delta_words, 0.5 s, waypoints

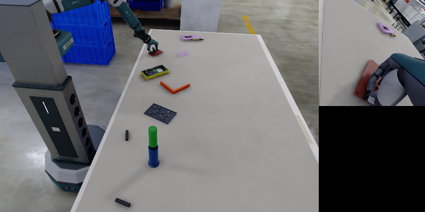R -49 782 1497, 0 100 0, 81 0 58, 0, tips 18 40 106, 19 51 107, 6 43 69. Base. Camera 1551, 0 66 75, 100 0 0

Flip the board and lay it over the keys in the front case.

R left 1 up 42 near 1 tipnear 1t501508495i502492495m500500495 B499500500
